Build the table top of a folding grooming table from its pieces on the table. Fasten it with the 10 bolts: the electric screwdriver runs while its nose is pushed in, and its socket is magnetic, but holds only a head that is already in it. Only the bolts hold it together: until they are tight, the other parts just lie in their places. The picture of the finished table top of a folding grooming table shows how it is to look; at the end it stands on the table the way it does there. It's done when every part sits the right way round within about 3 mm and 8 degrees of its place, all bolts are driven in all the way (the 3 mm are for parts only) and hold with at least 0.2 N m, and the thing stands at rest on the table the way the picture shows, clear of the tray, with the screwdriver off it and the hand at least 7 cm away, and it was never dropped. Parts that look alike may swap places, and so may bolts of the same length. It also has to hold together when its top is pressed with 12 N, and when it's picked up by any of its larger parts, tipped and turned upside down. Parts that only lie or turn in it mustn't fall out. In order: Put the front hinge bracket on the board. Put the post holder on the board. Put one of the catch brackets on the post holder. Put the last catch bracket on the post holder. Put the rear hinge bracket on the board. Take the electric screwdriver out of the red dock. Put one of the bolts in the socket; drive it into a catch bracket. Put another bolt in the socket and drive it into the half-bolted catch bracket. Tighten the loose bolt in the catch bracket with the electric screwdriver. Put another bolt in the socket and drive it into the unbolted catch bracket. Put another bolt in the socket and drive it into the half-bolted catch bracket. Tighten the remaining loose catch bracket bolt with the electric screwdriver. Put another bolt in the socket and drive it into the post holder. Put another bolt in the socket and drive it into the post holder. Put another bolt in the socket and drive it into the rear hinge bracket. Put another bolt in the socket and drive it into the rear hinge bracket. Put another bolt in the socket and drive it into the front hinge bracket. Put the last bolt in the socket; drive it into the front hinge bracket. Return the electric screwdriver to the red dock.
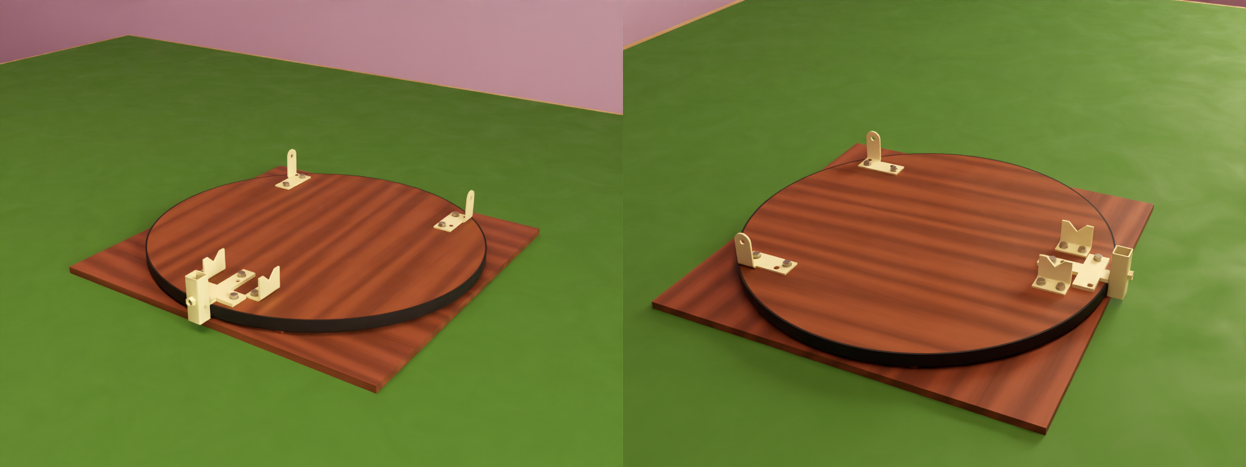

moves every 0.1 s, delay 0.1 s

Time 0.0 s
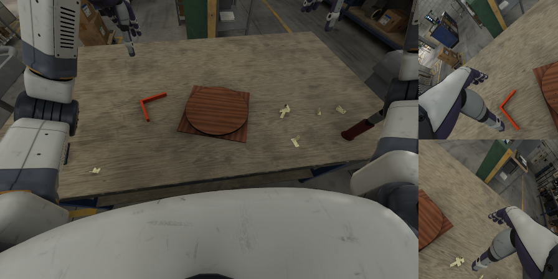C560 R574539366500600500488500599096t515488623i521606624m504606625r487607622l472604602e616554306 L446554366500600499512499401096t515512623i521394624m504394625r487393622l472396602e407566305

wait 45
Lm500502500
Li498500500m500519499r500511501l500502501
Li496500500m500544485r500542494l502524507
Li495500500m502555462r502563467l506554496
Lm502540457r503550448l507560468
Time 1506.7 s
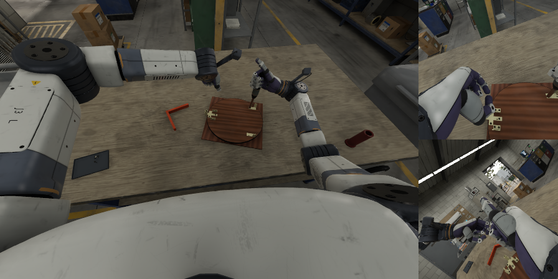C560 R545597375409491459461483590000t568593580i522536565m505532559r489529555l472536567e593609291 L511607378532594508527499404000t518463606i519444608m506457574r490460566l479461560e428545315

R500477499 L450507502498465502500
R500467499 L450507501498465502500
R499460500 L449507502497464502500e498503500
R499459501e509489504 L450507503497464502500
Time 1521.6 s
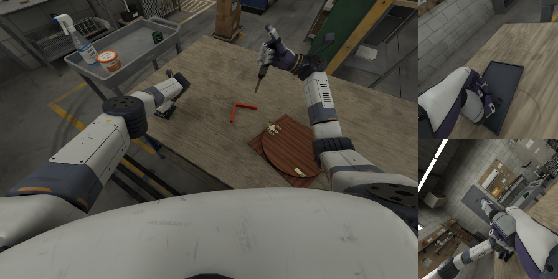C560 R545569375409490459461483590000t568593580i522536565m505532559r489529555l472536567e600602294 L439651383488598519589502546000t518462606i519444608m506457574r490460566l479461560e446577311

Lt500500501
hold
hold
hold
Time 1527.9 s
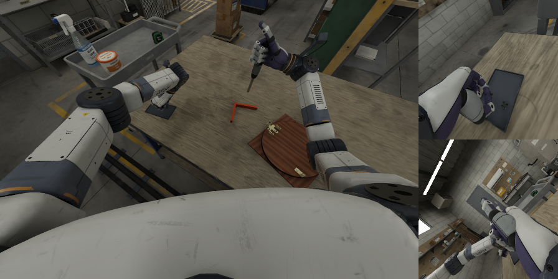C560 R536564371412485455458480589000t568593580i522536565m505532559r489529555l472536567e596605294 L440638382491597521590499543000t518460606i519447608m506456566r490458559l479459553e434570313

R462481483500494507500 L512481490511519488500
R459481482500494508500 L515491487513524485500
R457480482501494508500e476509504 L517495486514527483500
R456480482501494508500 L517496486515529482500
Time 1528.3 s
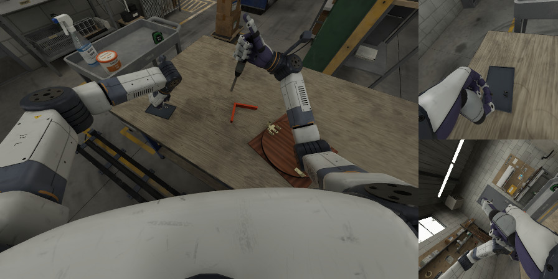C560 R520556364418476448453475585000t568593580i522536565m505532559r489529555l472536567e588609295 L446630379516592535596478514000t518460606i519447608m506456566r490458559l479459553e412566308

R458480482500494508500 L517496487516529482500
R461481483500494508500 L518497488516529482500
R467484485500495507500 L519498488516528482500
R472486487500496506500 L520497489516529481500
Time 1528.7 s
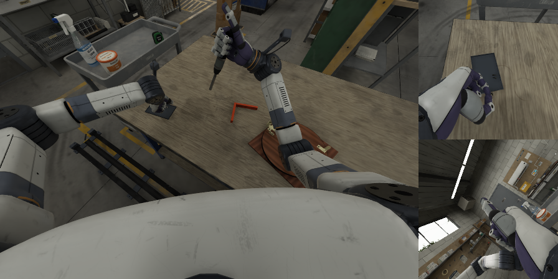C560 R504548357426467441449469581000t568593580i522536565m505532559r489529555l472536567e577612297 L455628374553575540585457470000t518460606i519447608m506456566r490458559l479459553e392568295

R478489490500497504500 L520496489516529482500
R484492493501498503500e490499503 L520497489516529482500e481505475
R492496496 L520498490516529482500
R498498499 L518498492515526484500
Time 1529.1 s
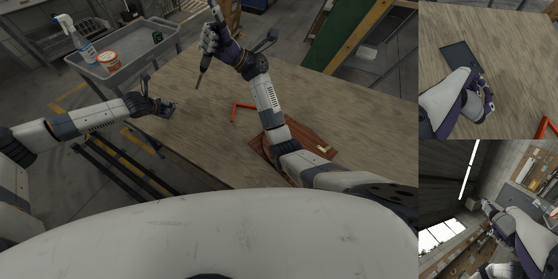C560 R495544353431463438448466578000t568593580i522536565m505532559r489529555l472536567e569613298 L465626369583550526552450431000t518460606i519447608m506456566r490458559l479459553e382572283

L512498495511518488500
L508498497507511492500
L507500497504508495500
L507500498504507496500
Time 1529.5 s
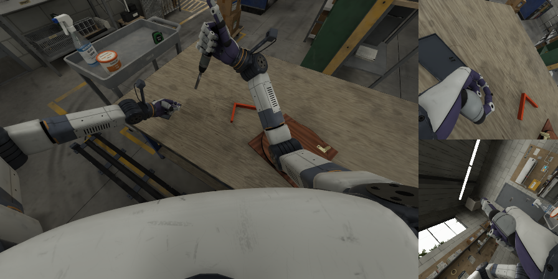C560 R495544353431463438448466579000t568593580i522536565m505532559r489529555l472536567e569613298 L470625366593534510526454415000t518460606i520448608m506456566r490458559l479459553e380569282

L509501498504507495500
L505500499504506496500e525445536
L500498501504506497500
L499498500504506497500e517477517
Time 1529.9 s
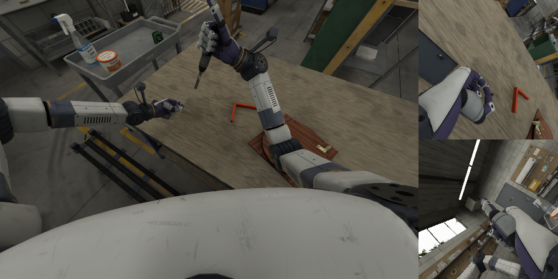C560 R495544353431463438448466579000t568593580i522536565m505532559r489529555l472536567e569612298 L473623365596528503515458411000t518460606i520448608m506456566r490458559l479459553e386553292

L507499496506512493500e515498513
Re499499499 L514499494510519489500e516515513
L518500493511522487500e514527510
Re499496498 L517498493511520488500e513529507
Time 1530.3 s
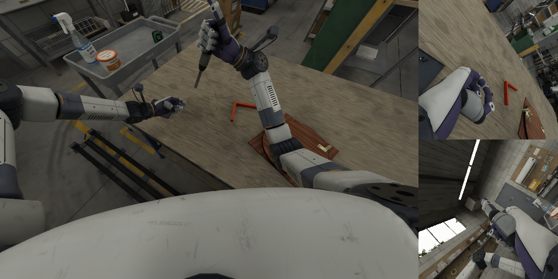C560 R495543353431463438448466579000t568593580i522536565m505532559r489529555l472536567e569613299 L477622363598517486493467406000t518460606i520448608m506456566r490458559l479459553e393550298

L514500492509516490500e511529504
L510497495507512492500e509522502
L506500496504508495500
hold
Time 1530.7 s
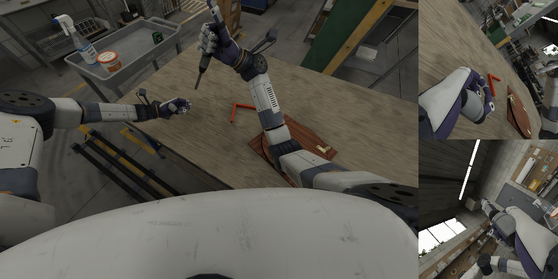C560 R495545353431463438448466579000t568593580i522536565m505532559r489529555l472536567e569613298 L482622360594507467469481407000t518460606i520448608m506456566r490458559l479459553e397561301

hold
hold
hold
hold
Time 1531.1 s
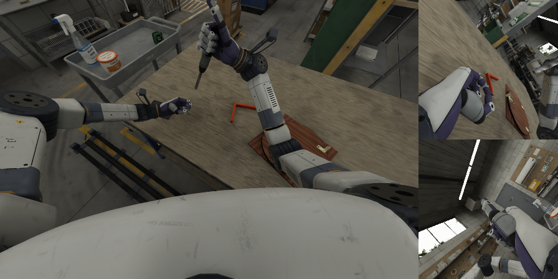C560 R495544353431463438448466579000t568593580i522536565m505532559r489529555l472536567e569613298 L482622360594506466467482407000t518460606i520448608m506456566r490458559l479459553e398563301

hold
hold
L500499500
Lt501497499
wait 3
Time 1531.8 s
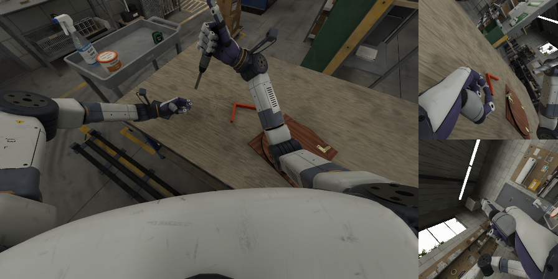C560 R495544353431463438448466579000t568593580i522536565m505532559r489529555l472536567e569613298 L482622360594506466467482407000t518460606i519448608m506456566r490458559l479459553e398563301

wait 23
Lt500497498
hold
hold
hold
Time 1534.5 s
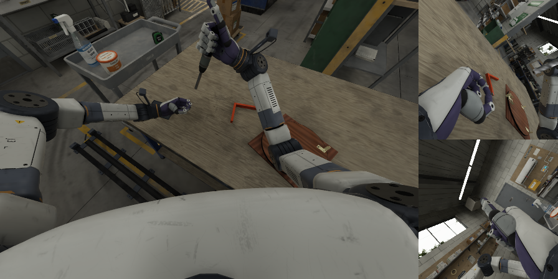C560 R495544353431463438448466579000t568593580i522536565m505532559r489529555l472536567e569613298 L482622360594506466467482407000t518459606i519447608m506456566r490458559l479459553e398563301

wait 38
R497508498
R494519497 L500500500501500499500e498506497
R491529496
R489532496
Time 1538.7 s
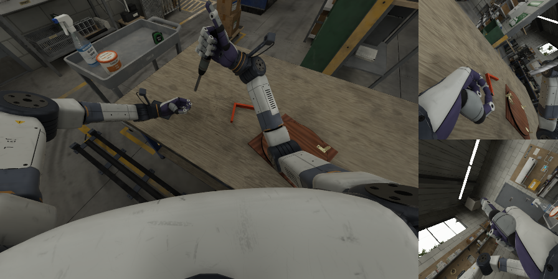C560 R494548353431463438448466579000t568593580i522536565m505532559r489529555l472536567e568614297 L482622360594506466467482407000t518459606i519447608m506456566r490458559l479459553e398564301

R490531496 Li500502499
R492527497
R493521497
R494515498
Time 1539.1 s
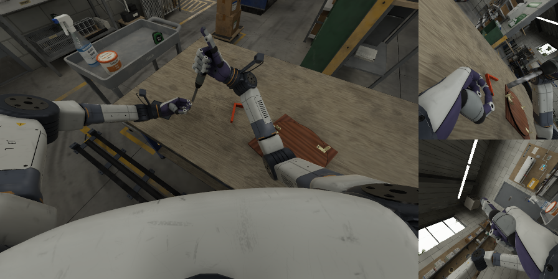C560 R490561352431462438448466579000t568593580i522536565m505532559r489529555l472536567e564619291 L482622360594506466467483407000t518459606i519447608m506456566r490458559l479459553e398564300

R497509499
R499504499
hold
hold
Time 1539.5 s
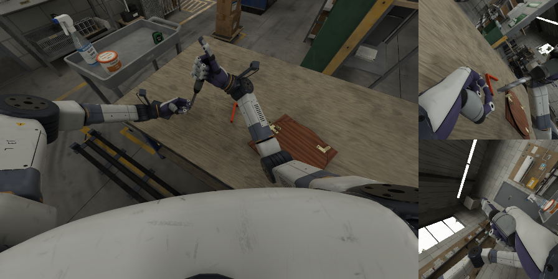C560 R489565351431463438448466579000t568593580i522536565m505532559r489529555l472536567e563620290 L482622360594506466467483407000t518459606i519447608m506456566r490458559l479459553e398564300

hold
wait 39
L501500499
L502499499
L502497499
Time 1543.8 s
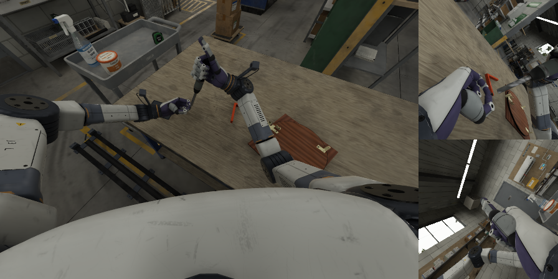C560 R489565351431463438448466579000t568593580i522536565m505532559r489529555l472536567e563620290 L482622360594506466467483407000t518459606i519447608m506456566r490458559l479459553e398564300

L502496500
L501496501
L500497501
L500497500
